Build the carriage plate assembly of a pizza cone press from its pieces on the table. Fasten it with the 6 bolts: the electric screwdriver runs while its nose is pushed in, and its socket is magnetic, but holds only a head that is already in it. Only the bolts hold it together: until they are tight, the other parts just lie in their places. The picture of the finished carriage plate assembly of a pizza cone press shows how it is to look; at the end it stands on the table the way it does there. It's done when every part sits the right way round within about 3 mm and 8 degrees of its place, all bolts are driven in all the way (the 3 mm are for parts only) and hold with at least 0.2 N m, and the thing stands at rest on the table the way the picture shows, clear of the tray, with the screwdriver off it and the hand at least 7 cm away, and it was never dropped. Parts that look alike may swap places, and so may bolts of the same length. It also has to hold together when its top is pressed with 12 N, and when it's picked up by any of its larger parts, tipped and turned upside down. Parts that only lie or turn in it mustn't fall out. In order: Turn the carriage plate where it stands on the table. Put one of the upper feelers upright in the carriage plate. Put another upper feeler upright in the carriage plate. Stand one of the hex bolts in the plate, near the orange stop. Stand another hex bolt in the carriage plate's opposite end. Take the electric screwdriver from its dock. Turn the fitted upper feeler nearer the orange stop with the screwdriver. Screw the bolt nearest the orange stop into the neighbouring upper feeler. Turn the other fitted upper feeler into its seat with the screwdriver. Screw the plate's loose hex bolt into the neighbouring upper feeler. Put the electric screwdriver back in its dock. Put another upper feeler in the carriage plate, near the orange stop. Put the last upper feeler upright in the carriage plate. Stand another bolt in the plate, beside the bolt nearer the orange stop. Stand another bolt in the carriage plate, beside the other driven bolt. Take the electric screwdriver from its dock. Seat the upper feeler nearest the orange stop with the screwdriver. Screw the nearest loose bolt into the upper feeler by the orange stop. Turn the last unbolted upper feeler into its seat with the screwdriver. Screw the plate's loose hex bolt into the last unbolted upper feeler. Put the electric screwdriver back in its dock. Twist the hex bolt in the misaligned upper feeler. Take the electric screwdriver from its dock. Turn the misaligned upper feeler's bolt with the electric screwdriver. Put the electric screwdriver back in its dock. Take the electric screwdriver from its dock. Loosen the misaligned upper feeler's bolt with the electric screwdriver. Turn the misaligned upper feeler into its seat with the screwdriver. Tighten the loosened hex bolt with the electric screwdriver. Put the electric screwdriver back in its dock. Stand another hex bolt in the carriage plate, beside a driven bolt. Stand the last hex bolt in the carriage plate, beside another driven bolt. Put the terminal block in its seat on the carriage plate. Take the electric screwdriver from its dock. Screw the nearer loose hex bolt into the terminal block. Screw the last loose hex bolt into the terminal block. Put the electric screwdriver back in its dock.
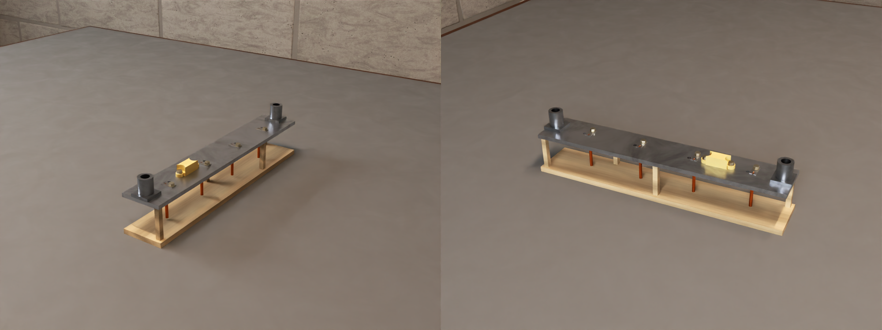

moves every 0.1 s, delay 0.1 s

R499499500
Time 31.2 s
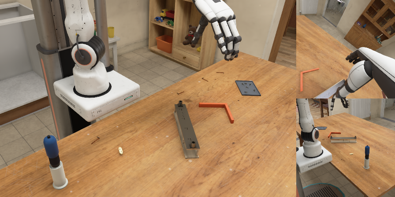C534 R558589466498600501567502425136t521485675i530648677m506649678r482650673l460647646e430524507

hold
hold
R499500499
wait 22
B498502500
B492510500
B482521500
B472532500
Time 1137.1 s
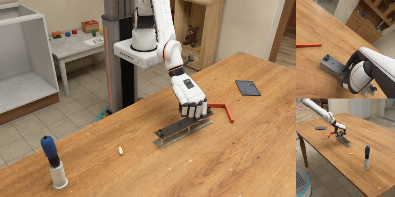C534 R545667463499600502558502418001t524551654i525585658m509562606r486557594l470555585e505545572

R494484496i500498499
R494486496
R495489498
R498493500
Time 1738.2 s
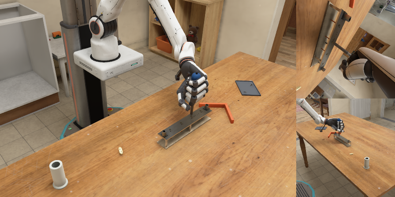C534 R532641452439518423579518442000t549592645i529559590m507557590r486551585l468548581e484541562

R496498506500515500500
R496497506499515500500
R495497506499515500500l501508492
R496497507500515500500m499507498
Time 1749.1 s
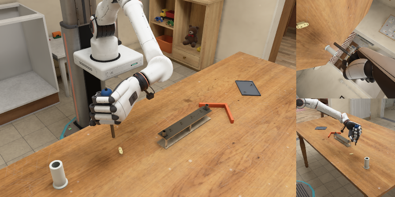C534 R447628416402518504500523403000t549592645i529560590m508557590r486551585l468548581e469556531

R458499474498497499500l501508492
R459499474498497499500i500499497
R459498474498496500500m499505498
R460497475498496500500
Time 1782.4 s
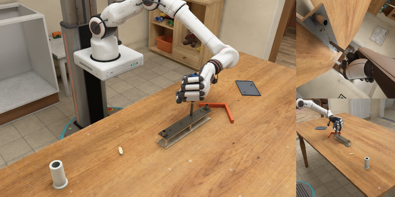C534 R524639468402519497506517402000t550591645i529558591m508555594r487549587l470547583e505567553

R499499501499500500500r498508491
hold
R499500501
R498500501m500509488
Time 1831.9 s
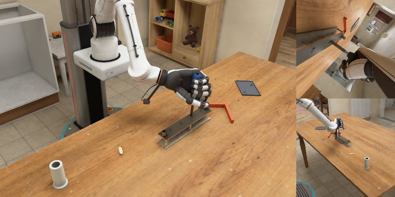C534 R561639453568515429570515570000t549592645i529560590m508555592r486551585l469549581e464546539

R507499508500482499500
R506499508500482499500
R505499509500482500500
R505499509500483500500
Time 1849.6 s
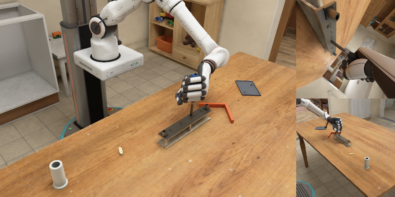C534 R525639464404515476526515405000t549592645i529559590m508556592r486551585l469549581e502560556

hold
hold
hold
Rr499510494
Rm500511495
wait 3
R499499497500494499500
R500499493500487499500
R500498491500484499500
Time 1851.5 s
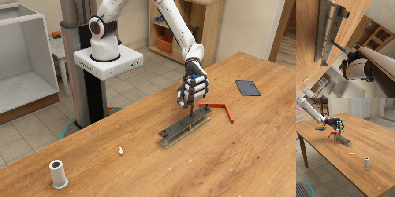C534 R530639454429514431571515431000t549592645i529560590m508556592r486551585l469549581e489545561

R505498493500483499500
R505498493500482499500
R506498494500483499500
R506499494501483499500
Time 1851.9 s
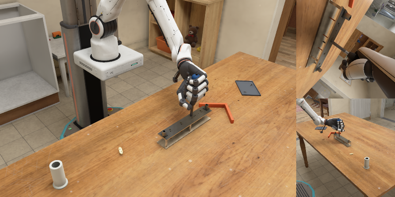C534 R534639451446514417584515448000t549592645i529559590m508556592r486551585l469549581e483541561

R507499495501483499500i500501497
R507498496500483499500
R507498496500482499500
R508499496501482499500
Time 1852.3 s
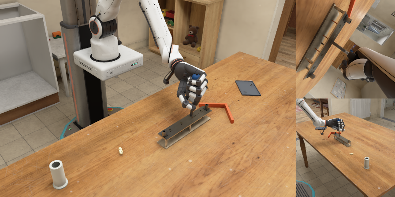C534 R538639449468514406594515470000t549592645i529559590m508556592r486551585l469549581e477538560

R508499497501483499500
R508498497501483499500r499510495
R508498498501483499500
R505498499500488499500
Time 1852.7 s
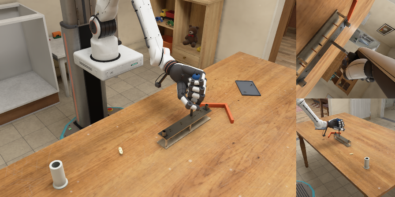C534 R544639447496514401599515498000t549592645i529559590m508556592r486551585l469549581e471537557

hold
hold
R499498500501500500500
hold
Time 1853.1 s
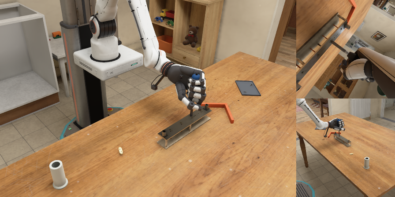C534 R546639447507514401599514509000t549592645i529560590m508556592r486551585l469549581e470537555

hold
hold
R502499500501496500500
R507500500501488501500
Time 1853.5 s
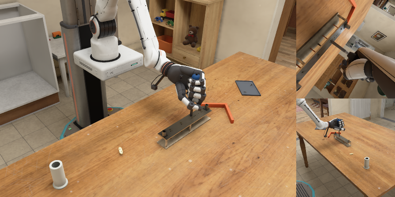C534 R546639447506514401599514508000t549592645i529560590m508556592r486551585l469549581e470537555

R510501501500483501500
R510501501500482500500
R509501502501482500500i501501496r499510494
R509500503501482500500
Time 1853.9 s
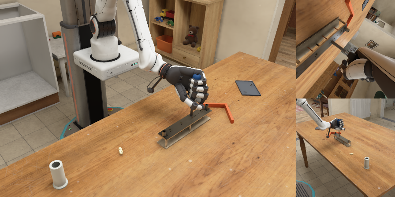C534 R551639448527514405594515529000t549592645i529559590m508556592r486551585l469549581e467539551

R509500503500482499500
R508499504500482499500m500511495
R508499505501482499500
R509499505500482499500i499500497
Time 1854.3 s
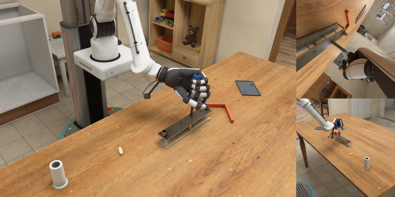C534 R556639450548514414585516550000t549592645i530560590m508556591r486551584l469549581e465542545

R508499506500482500500l500506491
R508500507501483500500
R508499507501483499500r498510495
R507499508500482499500
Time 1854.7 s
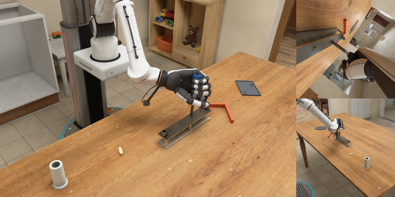C534 R561639453572514432567515573000t549592645i529559590m508556591r487551584l469549581e464547538

R507499508500482500500
R506499508501483500500
R506499508501483499500
R505499509500483499500
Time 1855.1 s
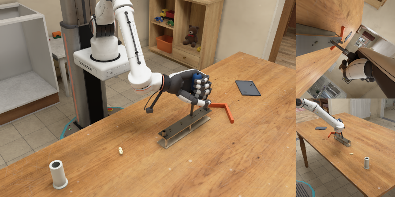C534 R565639458587514453544516588000t549592645i529559590m508556591r486551585l469549581e465554531

R505499510500482500500
R505499510501482500500m499511496
R504499510501483500500
R503499511500483499500i499501497
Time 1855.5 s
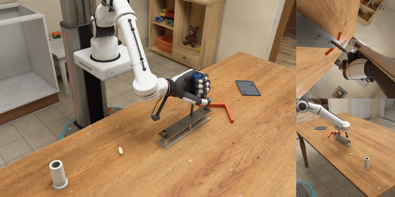C534 R567639463596514475522515596000t549592645i529559590m508556591r486551585l469549581e468564524

R503499511500483499500
R502499511501483500500
R501499509501487500500r499510496
R501499505500494499500
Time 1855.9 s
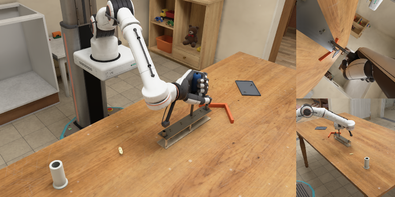C534 R567639469599514505493515599000t549592645i529559590m508556592r486551585l469549581e472576518

Ri500501497
hold
hold
hold
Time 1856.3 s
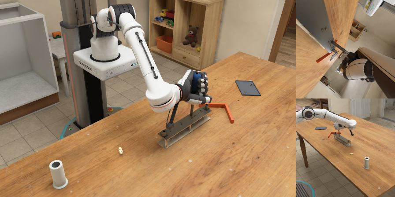C534 R567639470598514511487516598000t549592645i529560590m508556592r486551585l469549581e473580517

hold
hold
hold
Ri501501496
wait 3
Rr498510495
Ri499501497
hold
hold
R499499501r499510495
R499498500i500500497
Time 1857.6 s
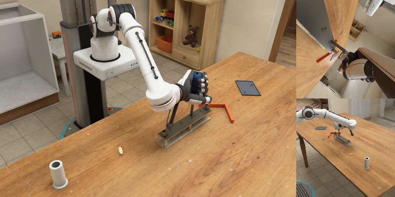C534 R567639470598514511487516598000t549592645i529560590m508556592r486551585l469549581e473580517

R499496500
R499495499501502500500
R499494497501506500500
R500494496500509500500
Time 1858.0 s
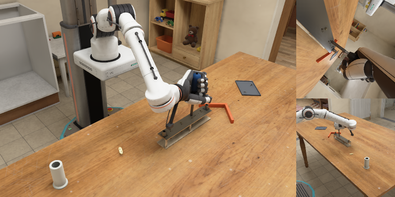C534 R567639470599513510488515598000t549592645i529559590m508556592r486551585l469549581e473579517

R499496495500512501500
R498497494500514501500
R496498494500514502500
R496498494500514502500
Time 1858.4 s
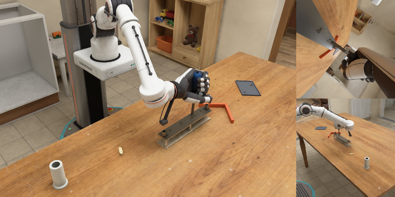C534 R568637467599512493505515599000t549592645i529560590m508556592r486551585l469549581e470570521

R496497493500514501500
R495497493500514501500
R495497493501514502500
R495497494501513502500m500511495
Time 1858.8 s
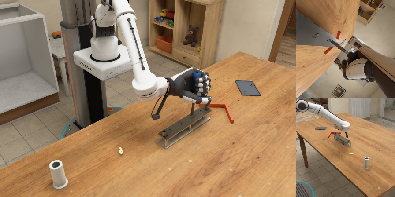C534 R566637462595512472527515595000t549592645i529560590m508556592r486551585l469549581e467561526

R494498494500513501500
R493498494500514501500
R494498495501514501500
R495498495501514501500r498510495
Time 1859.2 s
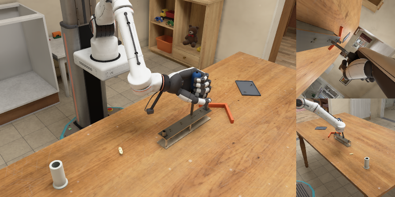C534 R564637457587513453545514588000t549592645i529560590m508556591r486551585l469549581e465554531

R494499495501514501500
R493498496500514501500i499500496
R493498496500514501500
R493498496501514501500
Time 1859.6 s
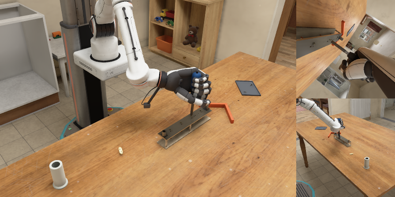C534 R561637454575513435563514576000t549592645i529559590m508556591r486551585l469549581e464548537

R493499497501514501500m499511495
R493499497501514501500
R493498497501514501500
R492498498501514501500
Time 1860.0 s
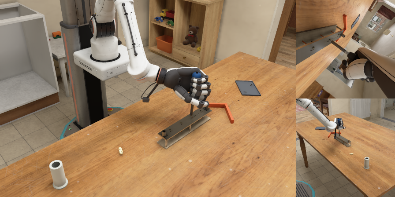C534 R558637451560514421578514561000t549592645i529559590m508556591r486551585l469549581e464543543

R492498499500514500500i500500496
R492499498500515500500
R492499499501515501500
R492498500501514501500r499510495
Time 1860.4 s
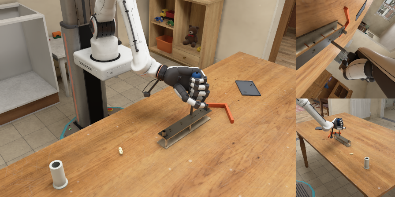C534 R554637448541514410589514543000t549592645i529559590m508556591r486551585l469549581e465540548

R492497501501514500500
R493497501500514500500
R493497502500514500500
R493499502501514500500l501506490
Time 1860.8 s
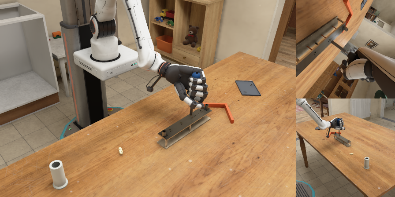C534 R549637447522514403596515524000t549592645i529559590m508556591r486551585l469549581e467537553

R493499502501514500500
R493498501500515500500
R492498501500515500500m499511496
R492498502500515500500
